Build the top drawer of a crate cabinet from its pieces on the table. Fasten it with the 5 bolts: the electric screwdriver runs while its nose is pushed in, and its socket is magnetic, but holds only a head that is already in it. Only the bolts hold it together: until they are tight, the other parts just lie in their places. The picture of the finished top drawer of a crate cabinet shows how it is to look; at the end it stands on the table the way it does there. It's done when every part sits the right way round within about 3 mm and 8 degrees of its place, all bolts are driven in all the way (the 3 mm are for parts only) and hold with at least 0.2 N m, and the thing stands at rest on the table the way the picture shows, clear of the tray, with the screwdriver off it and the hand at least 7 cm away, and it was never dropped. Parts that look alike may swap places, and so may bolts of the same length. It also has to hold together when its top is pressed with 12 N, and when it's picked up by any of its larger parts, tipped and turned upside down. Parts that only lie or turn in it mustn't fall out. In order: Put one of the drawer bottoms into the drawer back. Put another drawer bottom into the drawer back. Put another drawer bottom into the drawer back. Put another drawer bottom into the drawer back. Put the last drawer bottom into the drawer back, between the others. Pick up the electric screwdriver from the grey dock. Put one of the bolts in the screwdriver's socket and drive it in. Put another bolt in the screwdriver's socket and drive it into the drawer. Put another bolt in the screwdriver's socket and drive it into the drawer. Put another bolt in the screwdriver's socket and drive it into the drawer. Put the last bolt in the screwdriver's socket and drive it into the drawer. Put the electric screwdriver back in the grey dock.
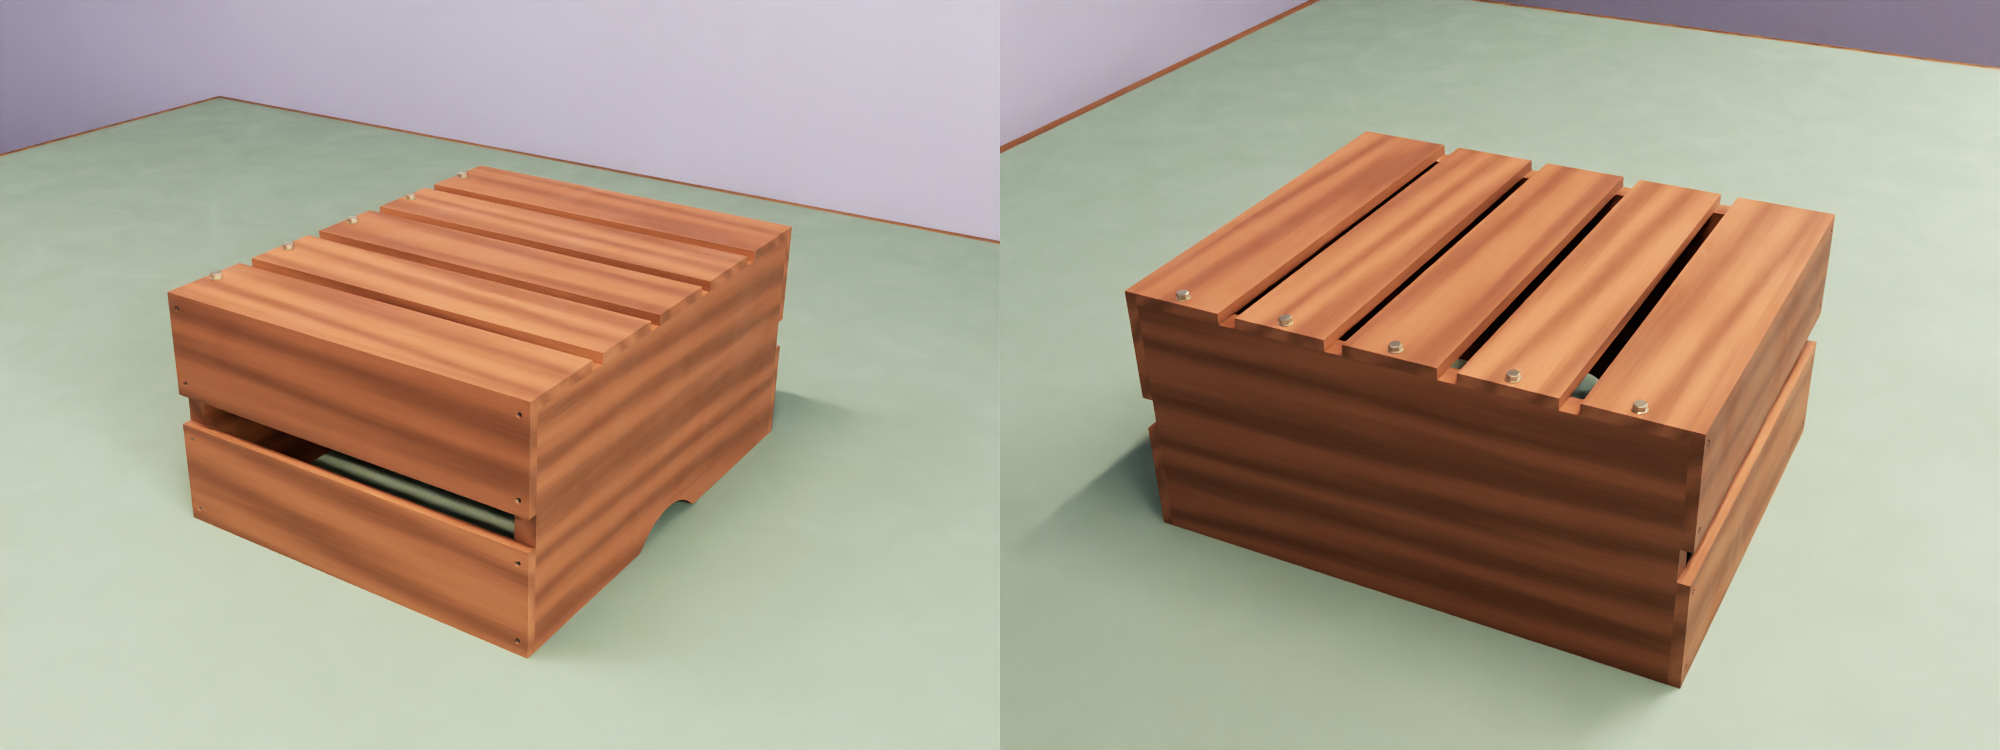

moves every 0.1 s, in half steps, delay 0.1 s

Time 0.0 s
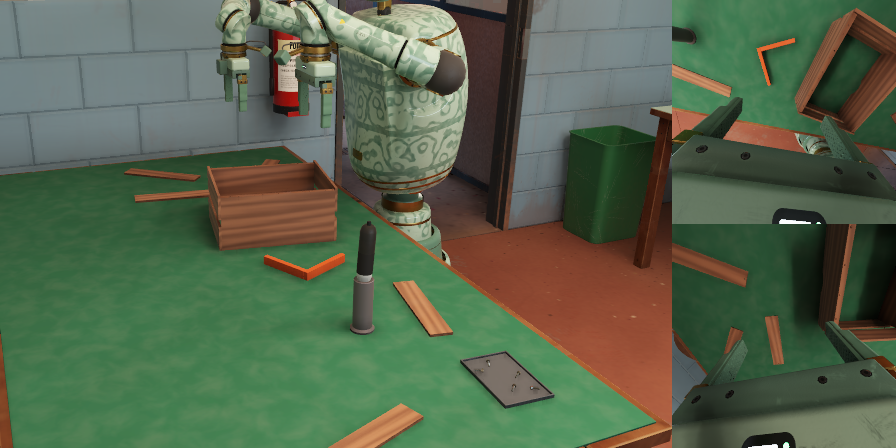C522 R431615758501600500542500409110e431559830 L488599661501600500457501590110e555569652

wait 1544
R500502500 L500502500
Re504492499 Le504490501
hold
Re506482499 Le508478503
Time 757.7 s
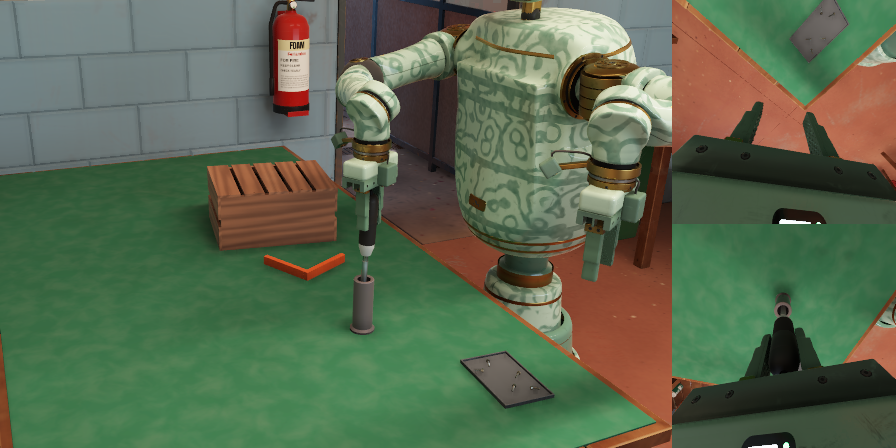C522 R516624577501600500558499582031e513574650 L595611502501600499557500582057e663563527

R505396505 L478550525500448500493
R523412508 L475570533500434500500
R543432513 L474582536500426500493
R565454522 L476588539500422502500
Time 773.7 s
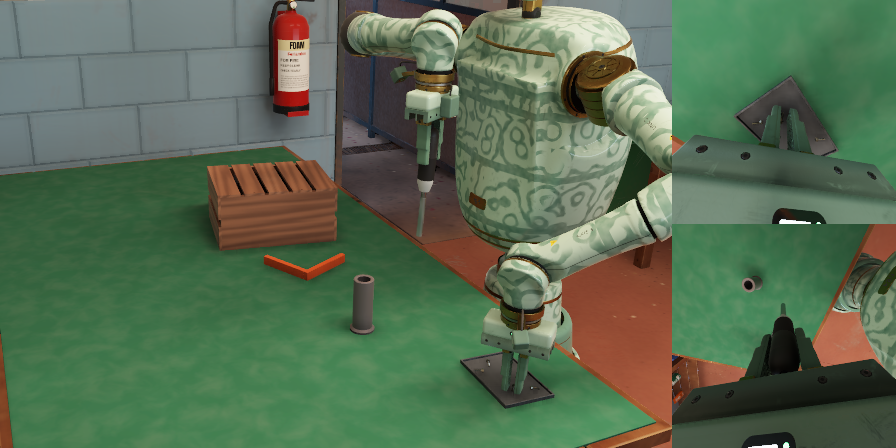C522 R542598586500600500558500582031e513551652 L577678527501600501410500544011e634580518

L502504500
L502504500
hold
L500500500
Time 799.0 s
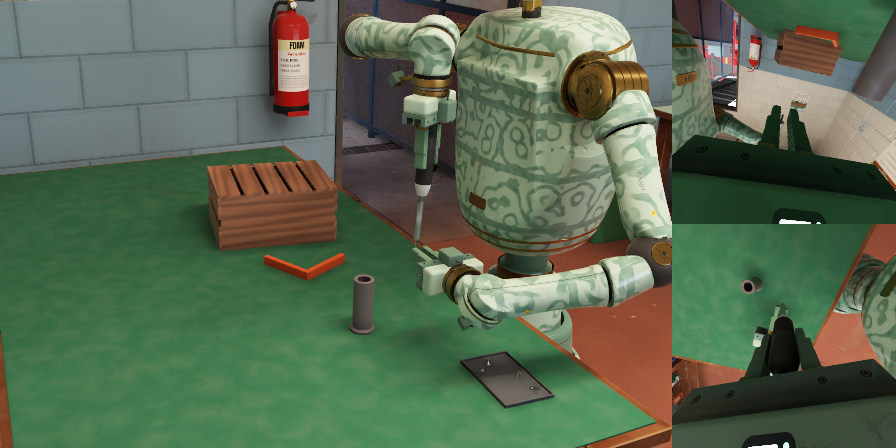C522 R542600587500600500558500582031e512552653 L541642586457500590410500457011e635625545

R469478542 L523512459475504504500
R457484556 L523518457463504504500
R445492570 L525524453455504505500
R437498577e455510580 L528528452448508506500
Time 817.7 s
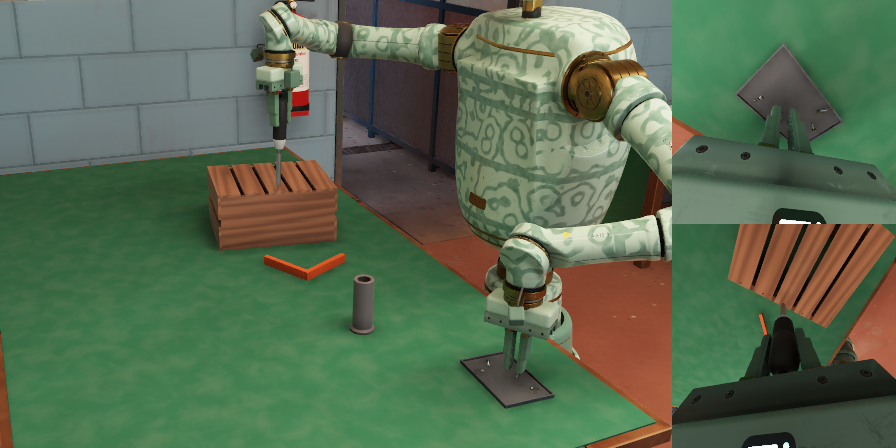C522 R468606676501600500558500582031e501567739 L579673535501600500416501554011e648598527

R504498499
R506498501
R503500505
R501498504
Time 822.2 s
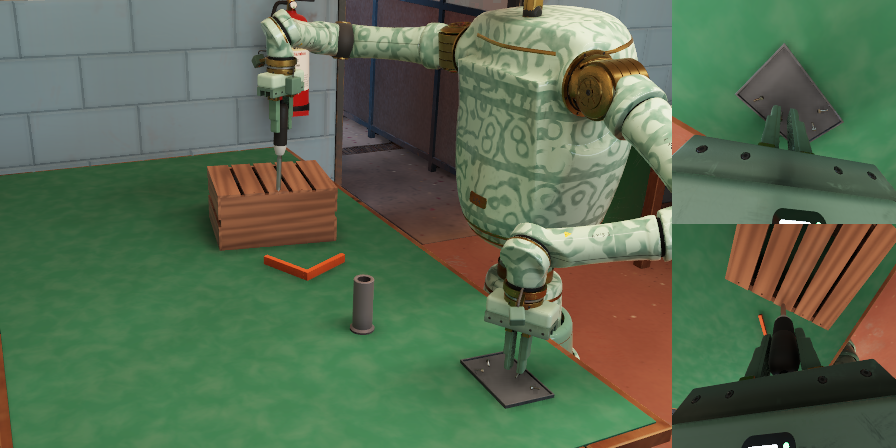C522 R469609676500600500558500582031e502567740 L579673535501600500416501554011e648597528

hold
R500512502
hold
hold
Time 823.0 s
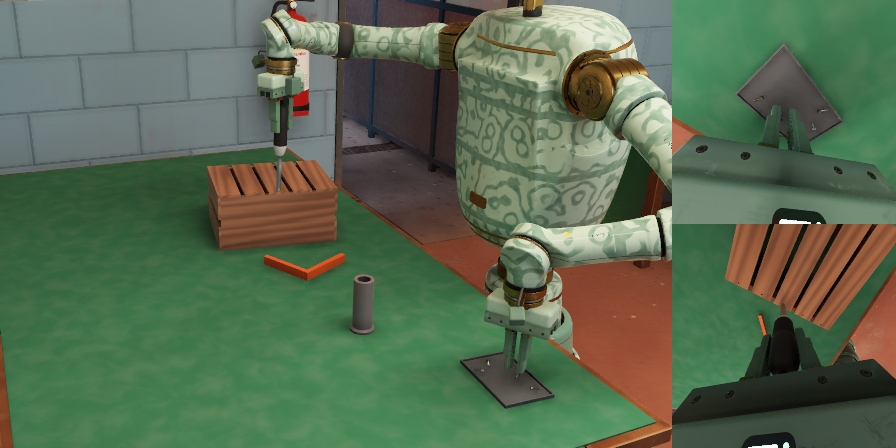C522 R469610676500600500558500582031e502568740 L579673535501600500416501554011e648597528

hold
hold
hold
R500512502
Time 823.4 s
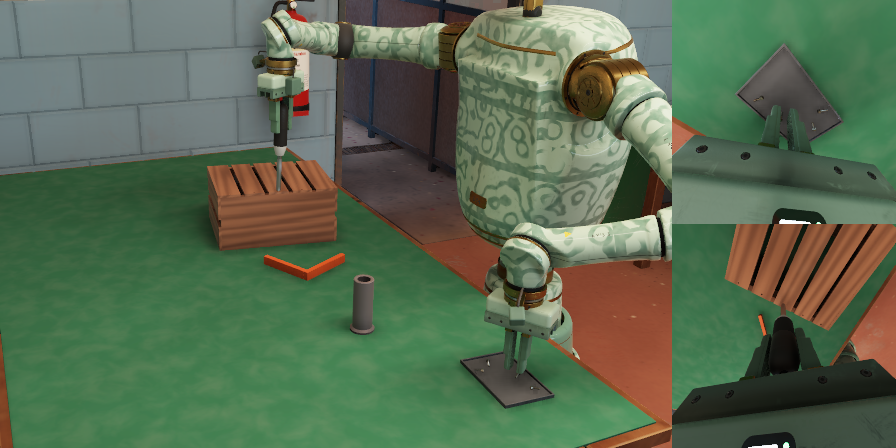C522 R469610676500600500558500582031e502568740 L579673535501600500416501554011e648597528

hold
hold
hold
hold
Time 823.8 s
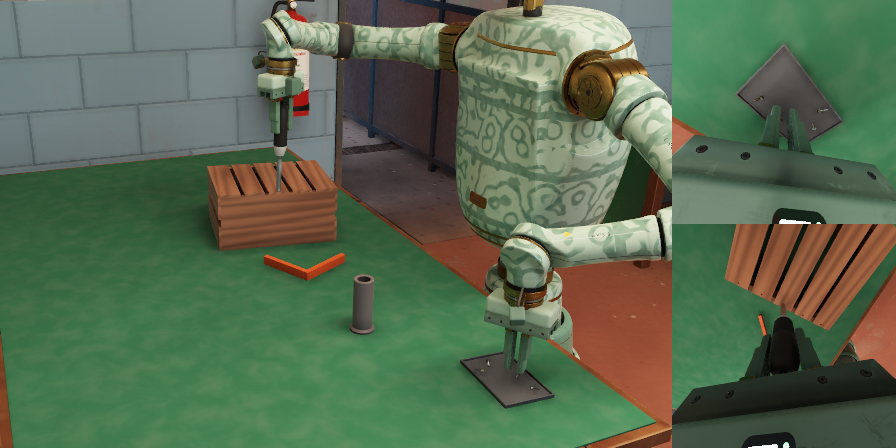C522 R469610676500600500558500582031e502568740 L579673535501600500416501554011e648597528

hold
hold
hold
R500512500
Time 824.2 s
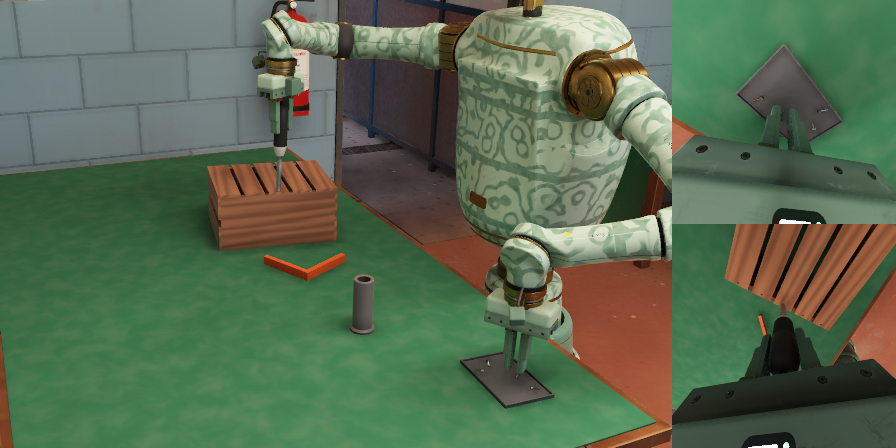C522 R469610676500600500558500582031e502568740 L579673535501600500416501554011e648597528

hold
hold
hold
R500512502
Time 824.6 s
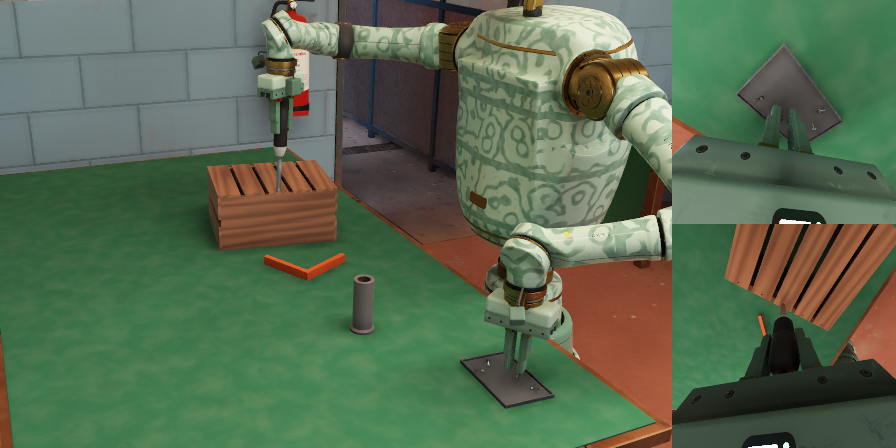C522 R469610676500600500557500582031e502568740 L579673535501600500416501554011e648597528

hold
hold
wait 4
Re500498502
hold
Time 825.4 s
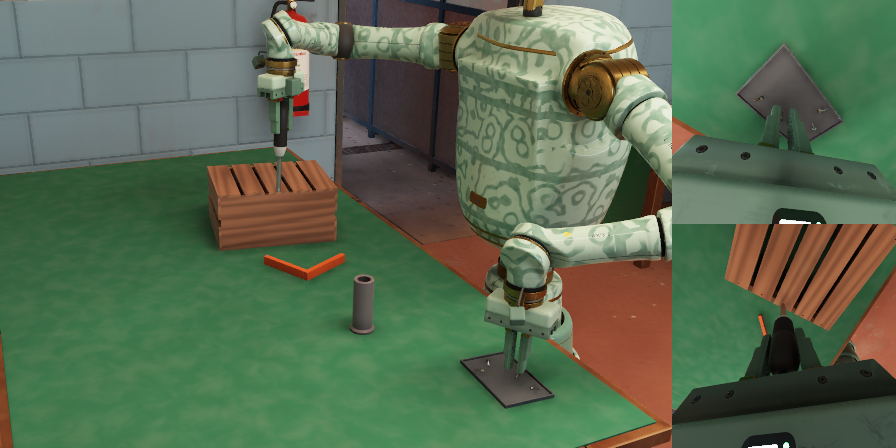C522 R469610676500600500558500582031e502568740 L579673535501600500416501554011e648597528

hold
hold
hold
hold
hold
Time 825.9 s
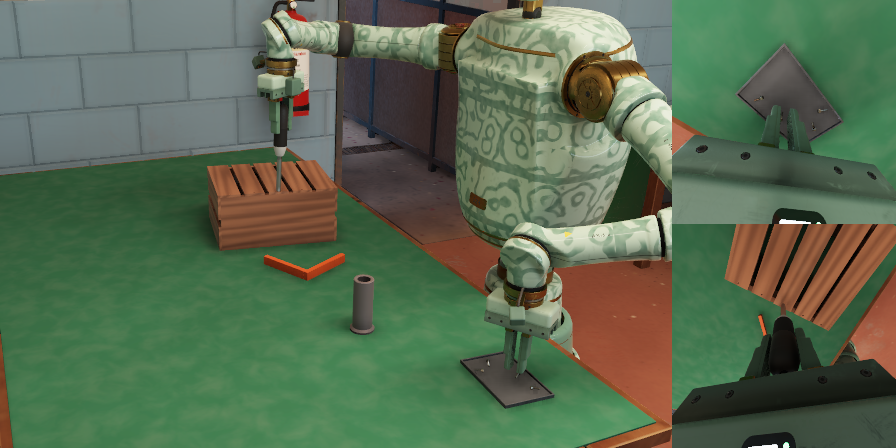C522 R469610676500600500558500582031e502567740 L579673535501600500416501554011e648598527

hold
hold
hold
hold
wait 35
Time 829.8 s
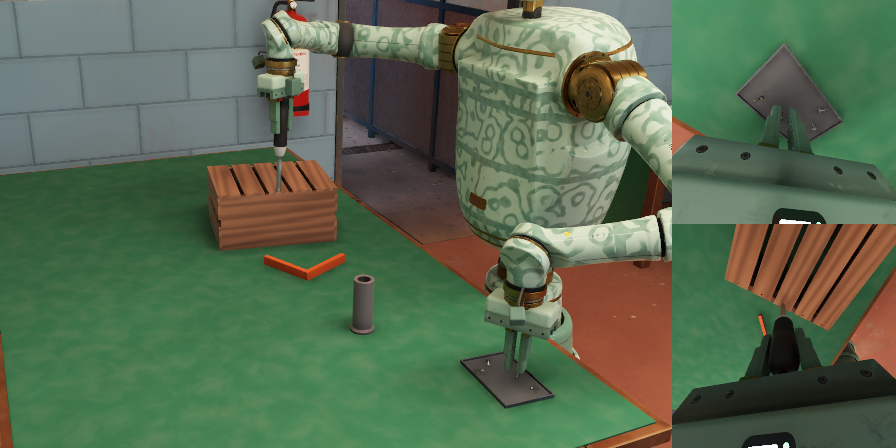C522 R469610676500600500558500582031e502567740 L579673535501600500416501554011e648598527

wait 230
R500508502 L500502502
R500502502 L502506502
R500490500 L503512505
R500474500 L505518507
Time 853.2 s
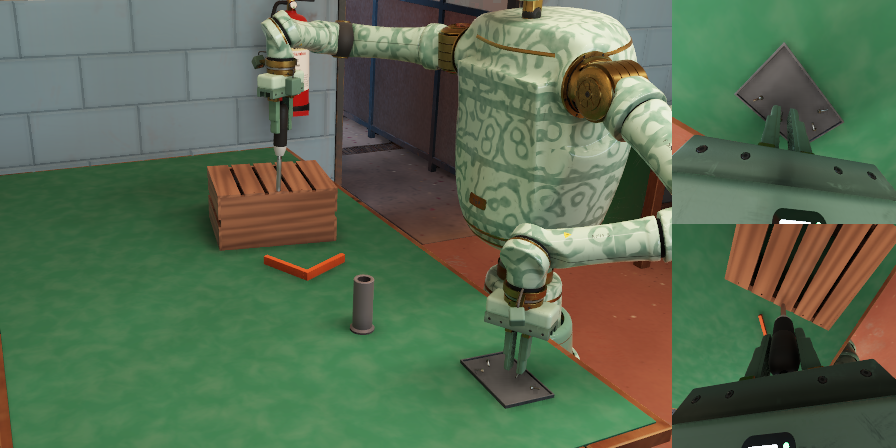C522 R469610676500600500558500582031e502567740 L579674536501600500416501554011e648598527

R502460498 L507520509
R512448490 L507520509
R522452475 L505516507
R532464460 L501512504
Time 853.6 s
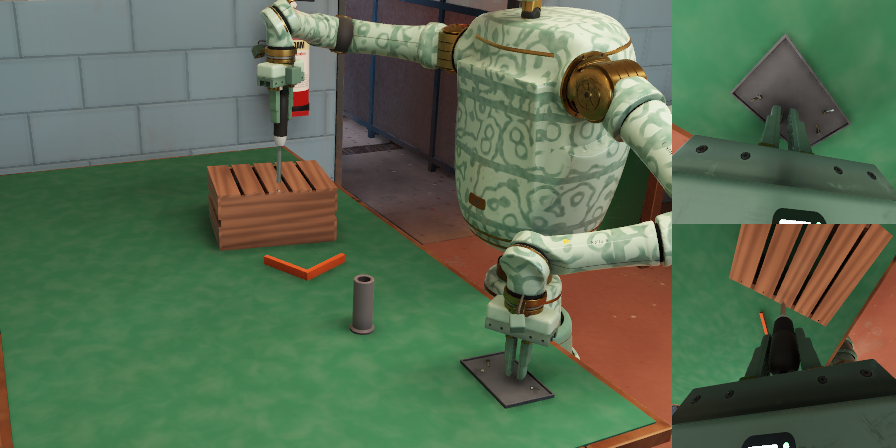C522 R470602675500600500558500582031e501563739 L580678537501600500416501554011e648600529

R545476446 L500506502500500500497
R557488432 L502502500
R565496421
R567500419 L502502500500500500497
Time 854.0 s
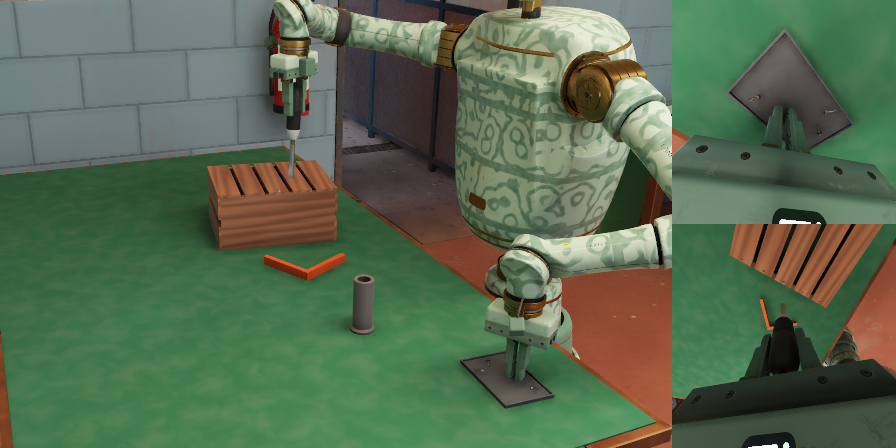C522 R479597664500600500558500582031e499558733 L580679538501600500416501554006e648601529

R565500421
R563498421
R563498421 L500502500
R565498421
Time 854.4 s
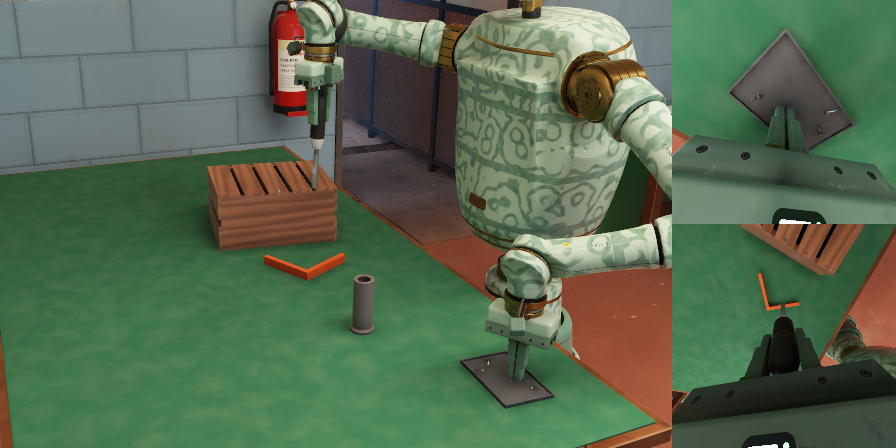C522 R492597647500600501558500582031e495555719 L580679538501600500416501554002e649601529

R567498421
R567498421
R565498421e504492412
R561498420
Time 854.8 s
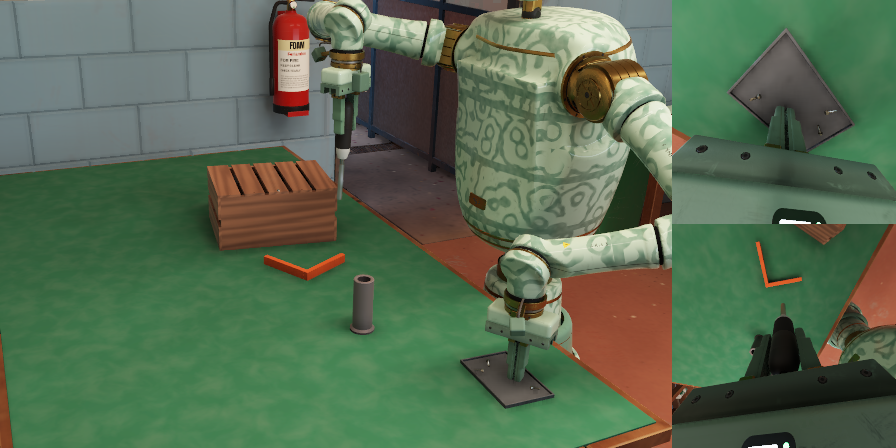C522 R506598631500600501558499582031e494551702 L580679538501600500416501554002e648601529

R559498420
R561500420
R563498419
R565498419
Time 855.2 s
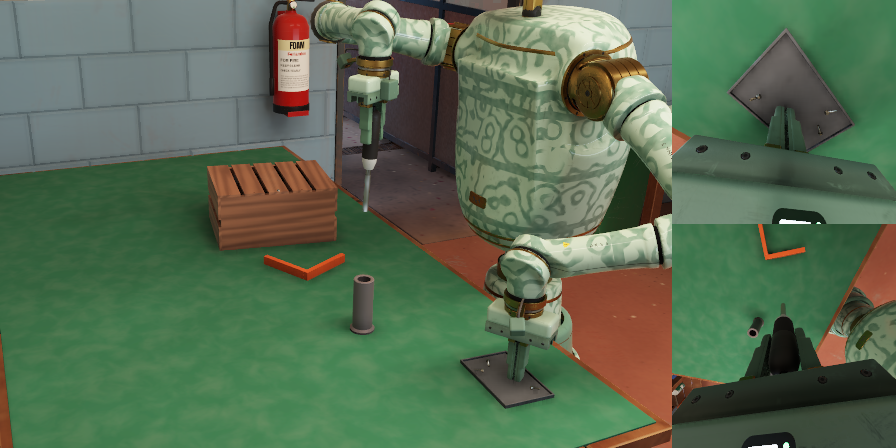C522 R519598614500600501558499582031e497549683 L580679538501600500416501554002e648601530

R565498421
R565498423
R562498429
R554500438e540506435
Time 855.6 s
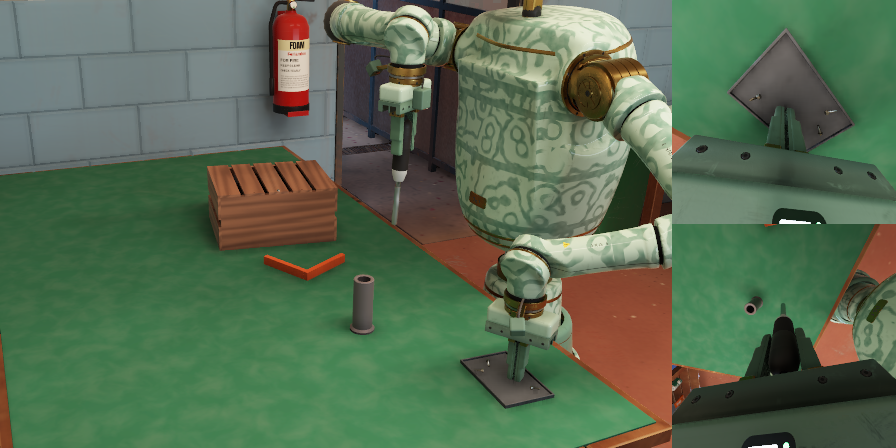C522 R533598597500600501558499582031e505547664 L580679538501600500416501554002e648601530

R542500448
R528500464
R516496476
hold
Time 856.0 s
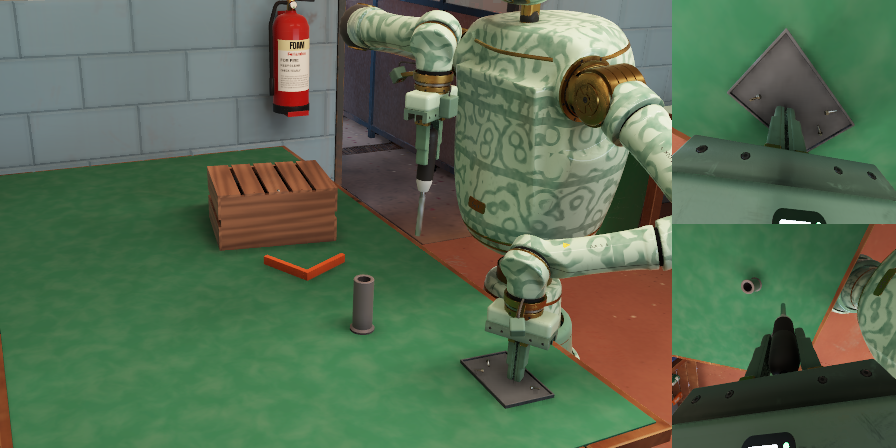C522 R543598586500600501558499582031e513547653 L580679538501600500416501554002e648601528

hold
R500498500
hold
hold
hold
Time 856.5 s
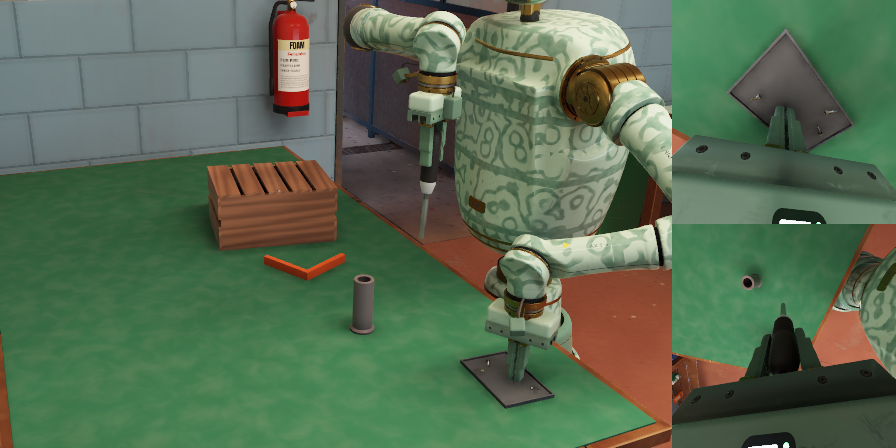C522 R544598585500600500558500582031e514548652 L580679538501600500416501554002e648601528

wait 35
L500500500
L500494500
L500486500
L498476500
L496468501504498501500
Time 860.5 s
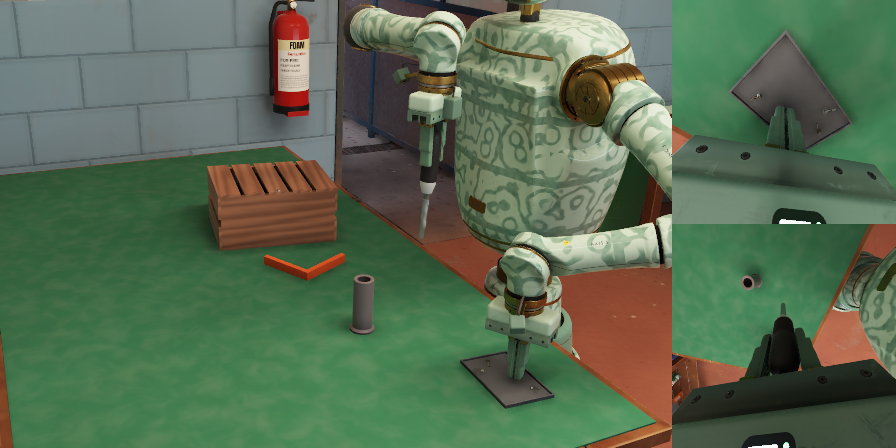C522 R544598585500600500558500582031e514548652 L580678537501600500416501554002e648600528

L489464504510494504500
L478466511517488507500
L465470517525482510500
L456472526535478511500
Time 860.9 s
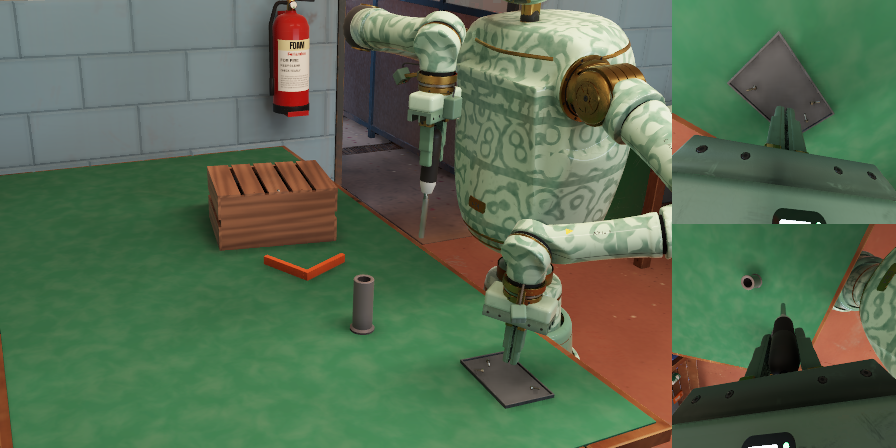C522 R544598585500600500558500582031e514548652 L578671538498600507414495550002e648596526

L451474531543474513500
L450474535545472511500
L454472537547472509500
L457470544547472507500
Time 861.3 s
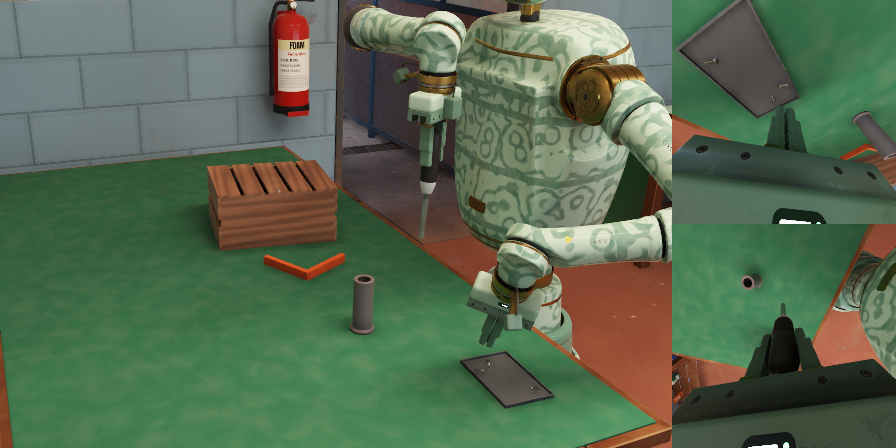C522 R544598585500600500558500582031e514548652 L566665545485592536407474526002e646598526

L462470547550474506500e496530514
L468472552550476504500
L470472552550478502500
L470468552551480500500
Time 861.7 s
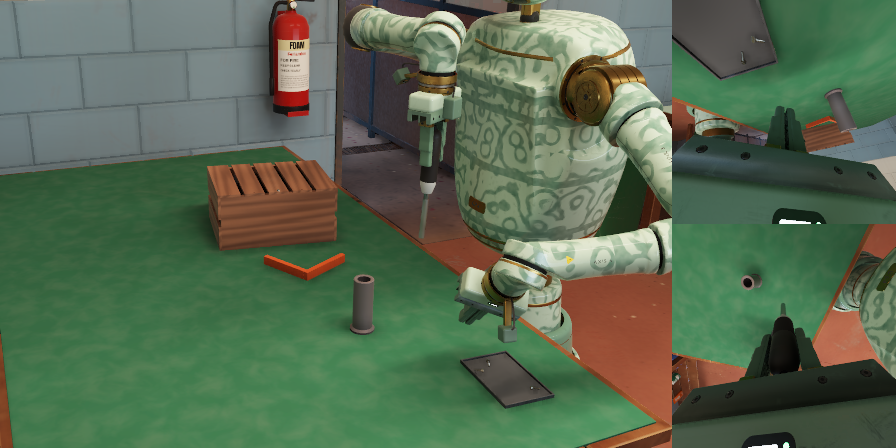C522 R544598585500600500558500582031e514548652 L559659555472573563406467497002e645604528

L470466552551482498500
L472466552553484498500
L472466550553484496500
L472466550554488494500
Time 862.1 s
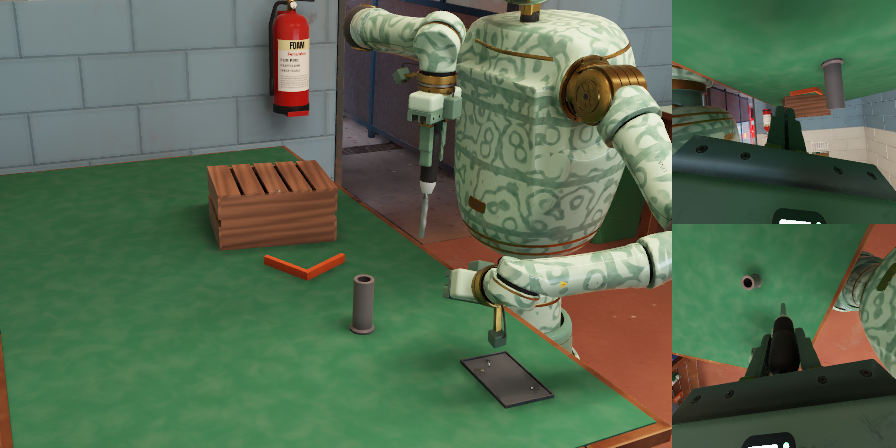C522 R544598585500600500558500582031e514548652 L552652566464545581407474473002e643610532

L470466550554490494500
L472468548551492496500
L477470547545494495500
L477476545535496495500
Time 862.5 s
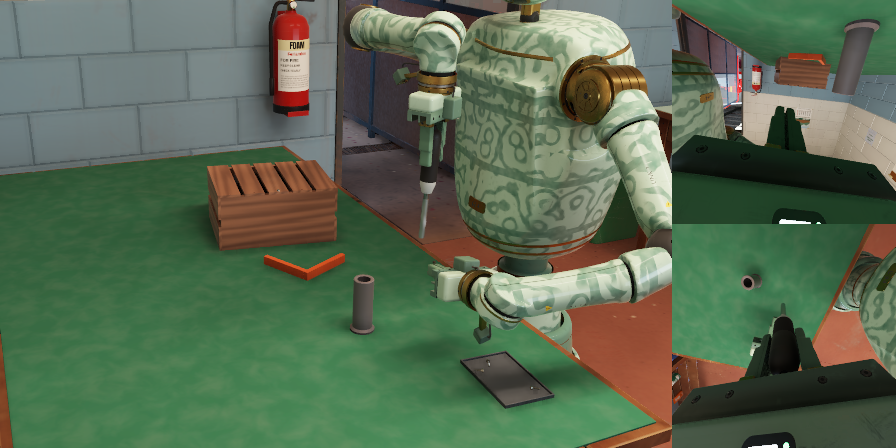C522 R544598585500600500558500582031e514548652 L546645576459514590409491460002e639618537

L477484545525498496500
L479490541514500498500e484528526
L482496536
L488498528
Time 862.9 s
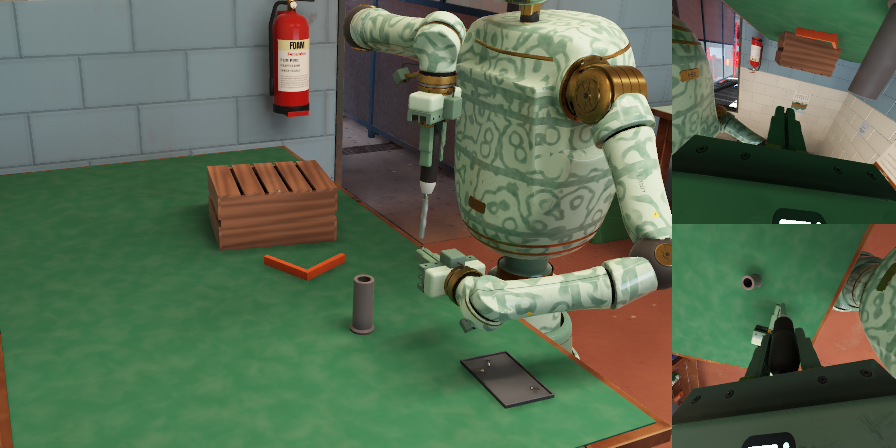C522 R544598585500600500558500582031e514548652 L541642585458500591409500458002e635625543

L493500519
L496500512
hold
hold
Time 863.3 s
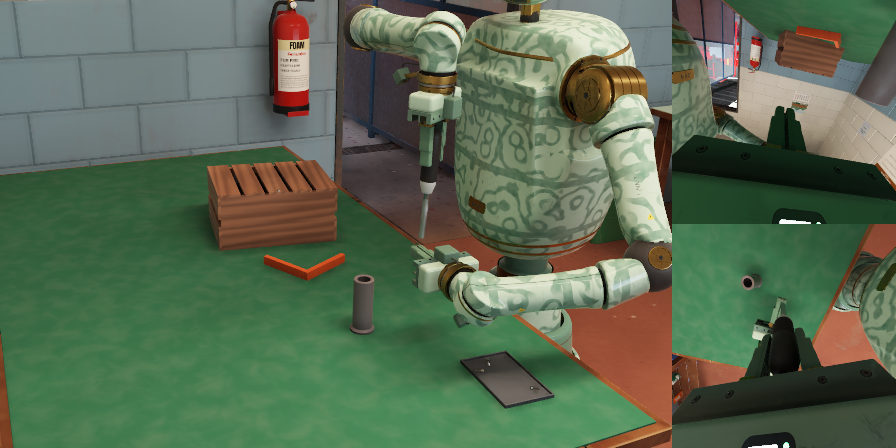C522 R544598585500600500558500582031e514548652 L539642589458500591409500458002e633627545

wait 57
R500498502
R497500504
R493504505
R491508505
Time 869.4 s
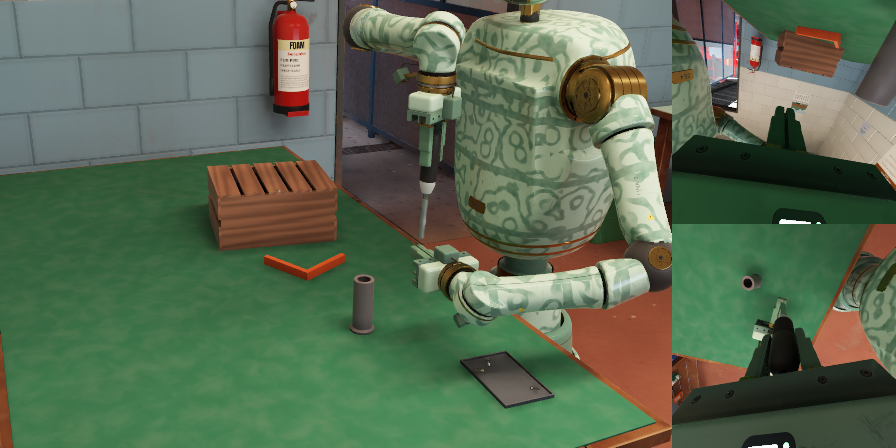C522 R543599585500600500558500582031e514548652 L539642589458500591409500458002e633627545

R491510505
R495508503 L502498500
R497506504
R500506502
